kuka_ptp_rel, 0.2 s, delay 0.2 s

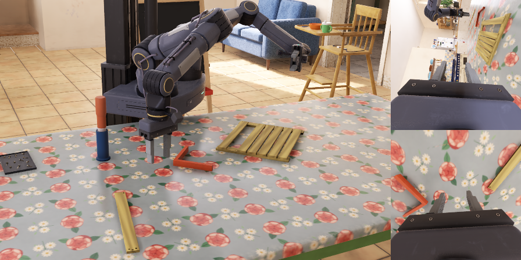R joints 15 59 -86 92 64 66 99, 267 -605 852, 0 0 -100, -42 -91 0, 52. L joints 50 60 38 72 31 86 -30, 521 225 981, 0 -100 0, -1 0 -100, 46. Torso joints 510. Base. Camera 802 -1833 1446, -30 88 -36, 94 33 2

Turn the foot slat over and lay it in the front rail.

R: PTP_REL {A1 8.10, A2 1.53, A3 1.63, A4 -8.80, A5 0.94, A6 2.05, A7 9.54}
